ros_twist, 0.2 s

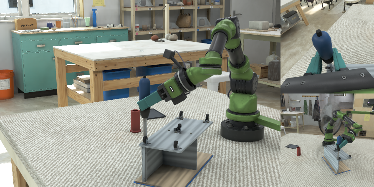R 538 170 247, 57 -63 -53, -74 -67 0, 32. Camera 1087 1149 540, -46 -85 -23, -88 48 -2

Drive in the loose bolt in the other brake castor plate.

twist: {linear: {x: 0.000, y: 0.000, z: -0.007}, angular: {x: 0.00, y: 0.00, z: 0.00}}
gripper: {position: 0.000}
